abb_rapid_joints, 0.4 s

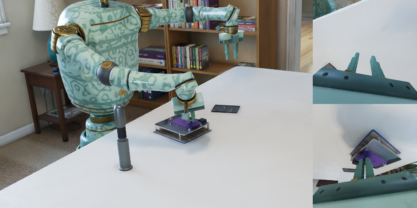R joints 82 16 -64 39 132 -112 105, 611 -129 841, -25 48 -84, -77 -63 -13, 6. L joints 79 78 -64 99 125 -116 28, 459 475 922, 0 0 -100, 50 87 0, 34. Torso joints 255. Base. Camera 1507 -1424 1476, -59 73 -34, 79 61 -8
T_ROB_R: MoveAbsJ [81.8,15.9,-64.5,39.4,131.9,-112.5,105.3], vmax, fine, tool0;
T_ROB_R: g_MoveTo 6.1;
T_ROB_L: MoveAbsJ [79.1,78.4,-64.5,98.8,124.7,-115.7,27.7], vmax, fine, tool0;
T_ROB_L: g_MoveTo 33.7;
Set_torso [254.5];
Set_base [0.0,0.0,0.0];

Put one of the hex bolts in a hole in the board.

T_ROB_R: MoveAbsJ [82.3,13.9,-64.9,32.4,132.3,-114.3,105.2], vmax, fine, tool0;
T_ROB_R: g_MoveTo 5.1;
